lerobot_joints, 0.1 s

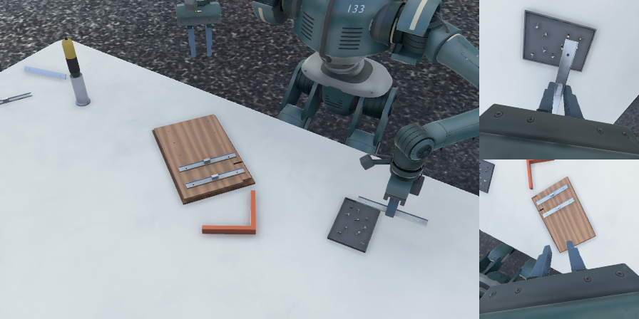R joints 118 71 -90 122 -72 90 15, 383 -251 1043, 23 20 -95, 64 -77 -1, 30. L joints 77 65 -82 102 -96 88 -48, 446 340 839, 0 1 -100, -100 -9 0, 18. Torso joints 316. Base. Camera 1269 422 1692, -62 -38 -68, -53 85 1
{"right_j1.pos": 117.8, "right_j2.pos": 70.8, "right_j3.pos": -90.1, "right_j4.pos": 122.5, "right_j5.pos": -72.0, "right_j6.pos": 89.5, "right_j7.pos": 14.6, "right_grip.pos": 28, "left_j1.pos": 77.5, "left_j2.pos": 65.3, "left_j3.pos": -82.3, "left_j4.pos": 102.4, "left_j5.pos": -95.9, "left_j6.pos": 87.8, "left_j7.pos": -48.1, "left_grip.pos": 17, "t1.pos": 316.2, "forward.pos": 0.0, "left.pos": 0.0, "turn_left.pos": 0.0}

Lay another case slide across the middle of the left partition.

{"right_j1.pos": 117.8, "right_j2.pos": 70.9, "right_j3.pos": -90.1, "right_j4.pos": 122.5, "right_j5.pos": -72.0, "right_j6.pos": 89.5, "right_j7.pos": 14.5, "right_grip.pos": 28, "left_j1.pos": 78.2, "left_j2.pos": 57.7, "left_j3.pos": -81.4, "left_j4.pos": 100.0, "left_j5.pos": -96.3, "left_j6.pos": 89.6, "left_j7.pos": -33.2, "left_grip.pos": 13, "t1.pos": 316.0, "forward.pos": 0.1, "left.pos": -0.1, "turn_left.pos": 0.0}
